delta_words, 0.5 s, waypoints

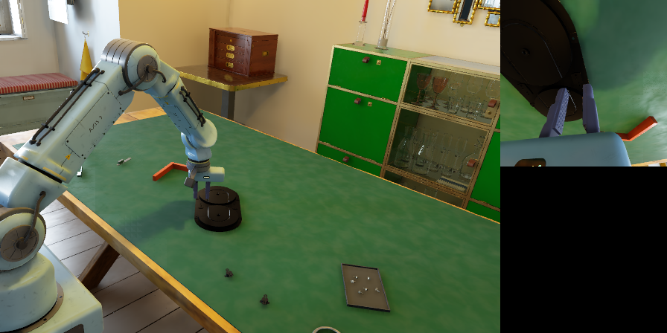R -112 590 1055, 0 100 0, -100 0 -8, 23. Base. Camera 640, 3 42 91, 100 -8 0

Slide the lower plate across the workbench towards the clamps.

R right 1 down 32 away 5 tipaway 0
